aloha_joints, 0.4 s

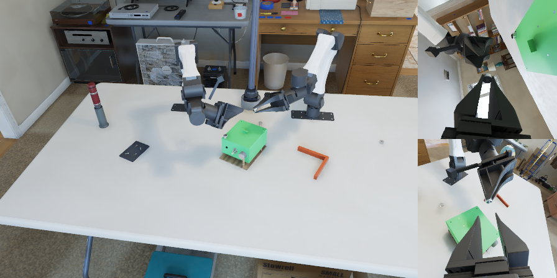R joints 18 25 80 67 26 66, 369 -19 227, -22 87 -44, 76 44 49, 32. L joints 26 -22 147 -31 66 57, 346 47 216, 64 -76 -7, 36 38 -85, 17. Camera 1448 96 979, -75 -17 -64, -18 98 -5
[0.453, -0.382, 2.571, -0.538, 1.155, 0.989, 0.22, 0.316, 0.430, 1.393, 1.175, 0.461, 1.157, 0.43]

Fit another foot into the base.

[0.472, -0.185, 2.501, -0.764, 1.024, 1.063, 0.20, 0.316, 0.430, 1.393, 1.175, 0.461, 1.157, 0.43]
